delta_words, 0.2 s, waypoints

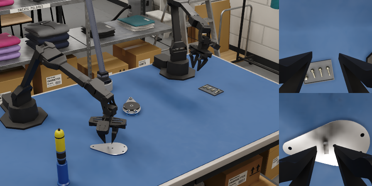R -120 978 1489, 0 100 0, 99 0 -14, 26. L 303 871 2027, -16 98 -10, -48 1 88, 40. Camera 1016, 0 45 89, 100 -1 0

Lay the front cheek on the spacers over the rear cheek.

R right 1 down 6 close 1 L tipaway 0
